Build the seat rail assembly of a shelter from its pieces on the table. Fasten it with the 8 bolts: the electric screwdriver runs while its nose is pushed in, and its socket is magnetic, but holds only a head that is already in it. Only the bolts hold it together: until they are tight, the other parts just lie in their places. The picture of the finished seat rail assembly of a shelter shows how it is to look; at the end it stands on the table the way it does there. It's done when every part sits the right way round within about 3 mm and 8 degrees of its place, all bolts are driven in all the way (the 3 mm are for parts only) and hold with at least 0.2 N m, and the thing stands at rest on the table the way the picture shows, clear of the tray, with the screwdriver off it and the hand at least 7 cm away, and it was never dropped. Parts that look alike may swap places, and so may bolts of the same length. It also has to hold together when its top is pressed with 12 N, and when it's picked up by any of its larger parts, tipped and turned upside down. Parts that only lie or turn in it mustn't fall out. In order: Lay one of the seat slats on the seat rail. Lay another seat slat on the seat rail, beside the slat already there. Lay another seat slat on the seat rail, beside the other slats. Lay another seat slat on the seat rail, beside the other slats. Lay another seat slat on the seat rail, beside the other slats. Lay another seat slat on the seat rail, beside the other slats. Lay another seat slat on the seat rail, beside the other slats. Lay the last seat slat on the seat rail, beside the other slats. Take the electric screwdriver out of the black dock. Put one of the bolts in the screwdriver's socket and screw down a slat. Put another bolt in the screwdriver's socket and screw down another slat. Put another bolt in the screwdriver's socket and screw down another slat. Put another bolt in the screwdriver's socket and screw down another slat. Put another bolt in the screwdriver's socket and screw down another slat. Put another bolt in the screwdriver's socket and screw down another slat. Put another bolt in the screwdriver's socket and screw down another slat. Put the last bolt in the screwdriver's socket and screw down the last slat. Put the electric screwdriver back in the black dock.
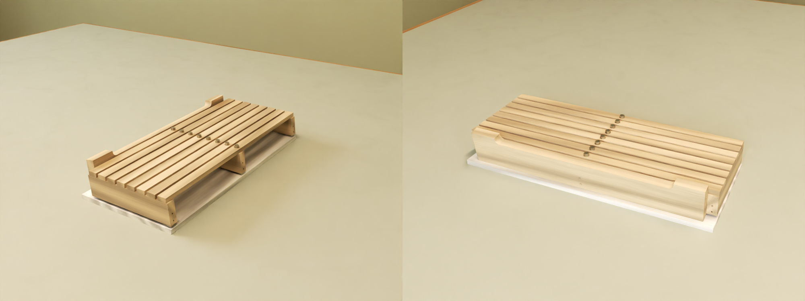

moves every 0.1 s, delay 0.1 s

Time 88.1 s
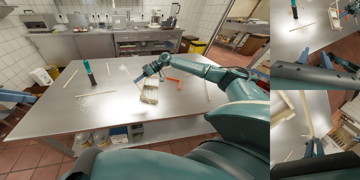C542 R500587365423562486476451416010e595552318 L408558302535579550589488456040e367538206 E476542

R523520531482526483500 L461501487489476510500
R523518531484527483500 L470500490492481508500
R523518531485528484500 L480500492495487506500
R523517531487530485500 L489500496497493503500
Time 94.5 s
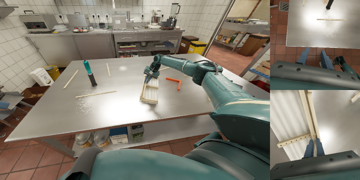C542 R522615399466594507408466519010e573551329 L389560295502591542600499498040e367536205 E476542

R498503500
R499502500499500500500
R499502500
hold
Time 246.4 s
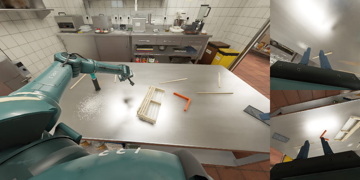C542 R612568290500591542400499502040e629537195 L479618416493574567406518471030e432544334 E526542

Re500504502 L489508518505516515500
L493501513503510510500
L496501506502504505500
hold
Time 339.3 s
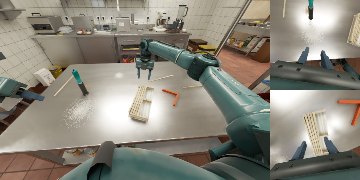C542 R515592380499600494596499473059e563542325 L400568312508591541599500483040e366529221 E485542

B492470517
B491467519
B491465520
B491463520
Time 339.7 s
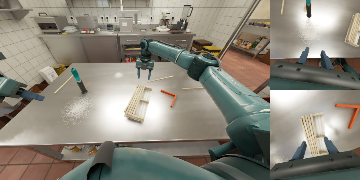C542 R515592380499600494596499473059e563542325 L400568312508591541599500483040e366529221 E485542

B491464520
B491466519
B492468518
B493472516
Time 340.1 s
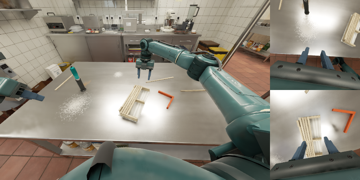C542 R515592380499600494596499473059e562542325 L400568312507591541599500483040e365529221 E485542

B494476514
B495482510
B497488507
B499494503
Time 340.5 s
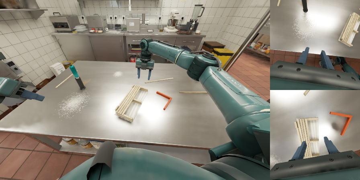C542 R515592380499600494596499473059e562542325 L400568312507591541599500483040e365529221 E485542

B499497502
B497494504
B494487508
B491480511
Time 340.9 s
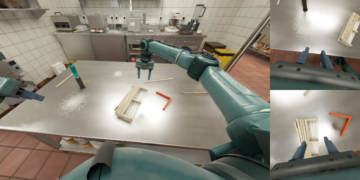C542 R515592380499600494596499473059e563542325 L400568312508591541599499483040e366529221 E485542

B488474514
B487470517
B486467519
B485465520
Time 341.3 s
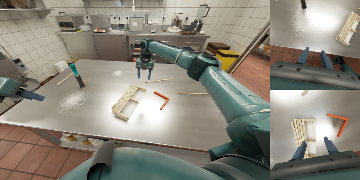C542 R515592380499600494596499473059e563542325 L400568312508591541599500483040e366529221 E485542

B484464521
B484464521
B485466520
B486468518
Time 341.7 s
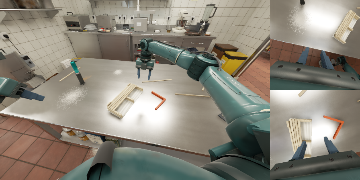C542 R515592380499600494596499473059e562542325 L400568312508591541599500483040e365529221 E485542

B488472516
B490477513
B492483510
B495489507
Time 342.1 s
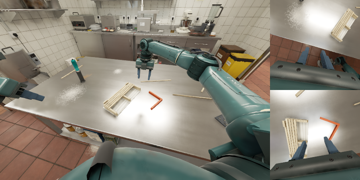C542 R515592380499600494596499473059e562542325 L400568312507591541599500483040e365529221 E485542

B498495503
hold
hold
hold
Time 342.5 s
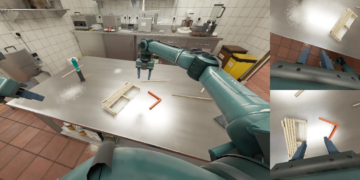C542 R515592380499600494596499473059e563542325 L400568312507591541599500483040e365529221 E485542

hold
hold
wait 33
R503501499500502500470
R508503497500505500500
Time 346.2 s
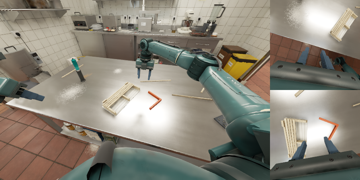C542 R515592380499600494596499473059e563542325 L400568312507591541599500483040e365529221 E485542

R517506493500510499500
R526509489500516499500
R534511485501522499500
R540513482501526498500
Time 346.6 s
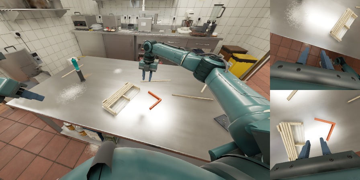C542 R521594377499600494592498460029e571543323 L400568312508591541599500483040e366529221 E485542

R544514480500528498500
R545514480500529498500
R545514480501529499500e542502476
R545514480501529499500
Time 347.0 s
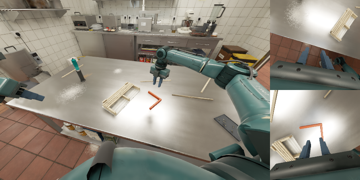C542 R539600369500600496568497427029e590547315 L400568312508591541599500483040e365529221 E485542

R544514481500529499500
R543515481500529499500
R543514481501528499500
R545513481501528499500
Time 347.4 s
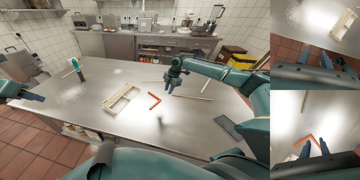C542 R558607361500600497532498405029e606548304 L400569312508591541599500483040e365529221 E485542

R543512481500527499500
R538511483500525499500
R530509487500520499500
R520507491501513500500
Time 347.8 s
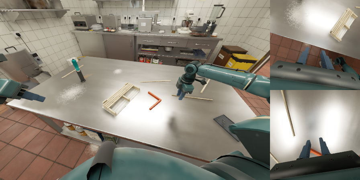C542 R576613353501600499492499400029e617547291 L400569312508591541599500483040e365529221 E485542

R511505495500507500500
R504502498
hold
hold
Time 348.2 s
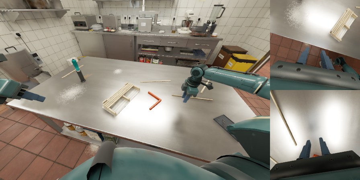C542 R582615350501600499479499402029e620547287 L400569312508591541599500483040e365529221 E485542

hold
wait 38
R500500501500500500496
R502502504
R504505508
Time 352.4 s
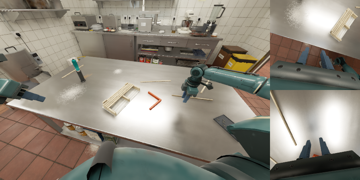C542 R582615351501600499480499402027e620547287 L400569312507591541599500483040e365529221 E485542

R507510515
R509513522
R511516528501499500500
R513517532501499500500
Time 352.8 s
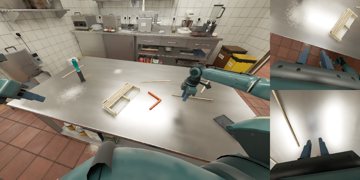C542 R584618357501600499480499402025e617549291 L400569312507591541599500483040e365529221 E485542

R514517534
R513518534
R511518531
R510518525501499499500
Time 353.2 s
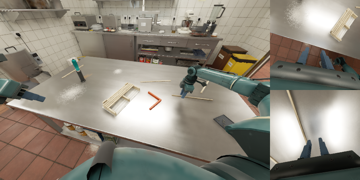C542 R590626370500600499480499402025e609554300 L400569312507591541599500483040e365529221 E485542

R507516517
R504514511
R502512506
R501511502500500500500
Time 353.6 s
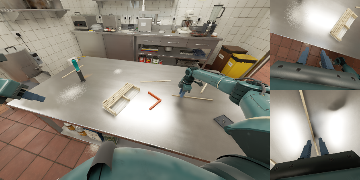C542 R593633378501600499481499402025e601558306 L400569312507591541599500483040e365529221 E485542

R500508500
R500505500
hold
hold
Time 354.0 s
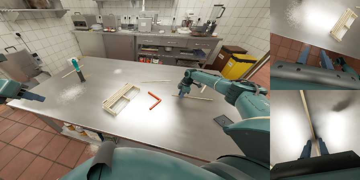C542 R593636379501600499481499402025e599560307 L400569312507591541599500483040e365529221 E485542

R500500500500500500474
hold
hold
hold
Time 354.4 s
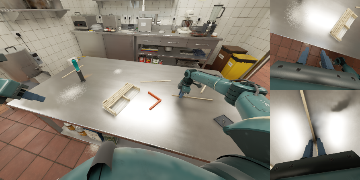C542 R593636379501600499481499402010e599560307 L400569312507591541599500483040e365529221 E485542

hold
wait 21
R500499500
R500495500
R500488500
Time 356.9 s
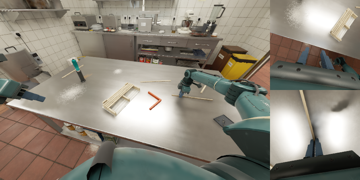C542 R593636379501600499481499402004e599560307 L400569312507591541599500483040e365529221 E485542

R500481499
R500475498
R496471497499501501500e509485497
R489471496498502502500
